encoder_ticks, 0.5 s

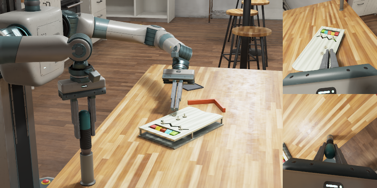R joints 127 71 -123 99 -79 90 -110, 538 -528 167, 1 1 -100, -72 -70 -1, 35. L joints 76 37 -83 95 -75 48 142, 660 18 71, 9 -74 -67, -99 -10 -3, 6. Torso joints 582. Base. Camera 1136 -1682 720, -32 89 -32, 94 34 -1
3490,2861,646,3172,1151,3067,796,35,2914,2472,1107,3126,1192,2592,3658,6,582,0,0,2048

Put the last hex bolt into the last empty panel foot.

3488,2859,645,3171,1150,3069,796,0,2905,2468,1109,3114,1203,2595,3649,0,582,0,0,2048
